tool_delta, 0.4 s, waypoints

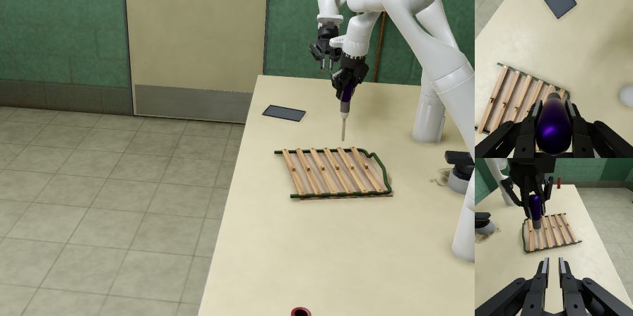R 326 635 1847, -10 56 -83, -99 0 11, 15. L 360 655 1652, -3 98 22, 86 -8 50, 36. Camera 884, 1 48 88, 100 -3 0

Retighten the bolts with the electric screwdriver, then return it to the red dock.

R500500500500500500500 L501507518509500502464
